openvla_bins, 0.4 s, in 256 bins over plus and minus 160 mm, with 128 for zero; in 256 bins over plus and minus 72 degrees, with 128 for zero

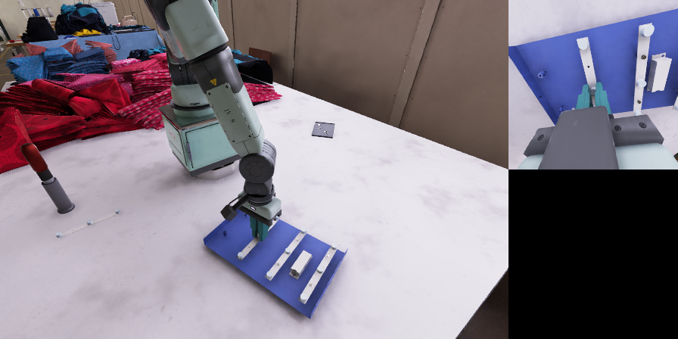R 15 163 649, 3 81 58, 79 34 -51, 12. Camera 553, -3 -82 -58

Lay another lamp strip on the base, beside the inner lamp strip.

128 128 128 128 128 128 72
